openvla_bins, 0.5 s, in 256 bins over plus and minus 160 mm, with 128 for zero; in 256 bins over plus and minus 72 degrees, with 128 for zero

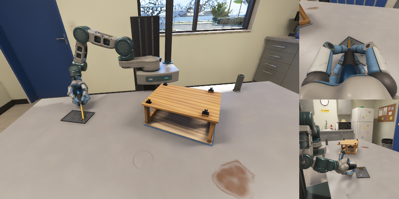R -399 12 783, 40 76 -51, -74 60 31, 20, tips 0 -20 156, 20 0 155, 0 19 155, -19 0 155. Base. Camera 448, -4 -86 -51

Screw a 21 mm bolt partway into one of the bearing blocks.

129 128 124 128 128 128 8 128 128 128 128 128 128 128 128 128 128 128 128 128 128 128
